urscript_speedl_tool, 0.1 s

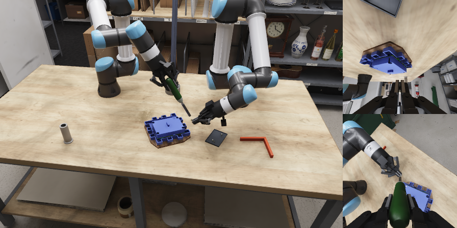R -7 581 989, 50 87 -7, -70 35 -62, 30. L 122 770 968, -78 62 11, -13 1 -99, 3. Camera 917, 0 60 80, 100 0 0

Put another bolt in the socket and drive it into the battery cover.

speedl(in_tool([0.000, -0.001, 0.011, 0.00, 0.00, 0.00]), a=5) # right
rq_move(224) # right
speedl(in_tool([-0.016, -0.005, -0.012, 0.00, 0.00, 0.00]), a=5) # left
rq_move(255) # left
